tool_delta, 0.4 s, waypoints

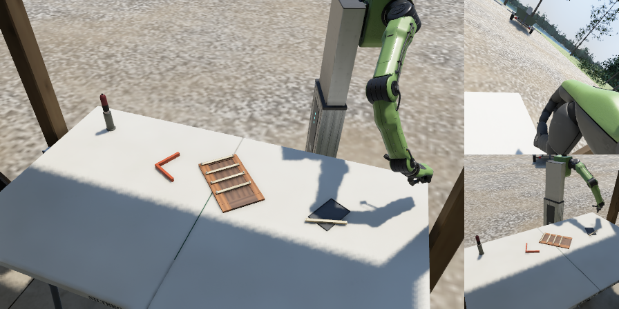R 743 1121 1127, 21 98 6, 90 -22 38, 0, tips 18 39 106, 19 52 108, 7 44 68, -10 41 61. Base. Camera 1197, -1 65 76, 100 1 0

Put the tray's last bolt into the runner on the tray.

R500498500500501501500t500502499i501498498m500500501r500500500 B500500471
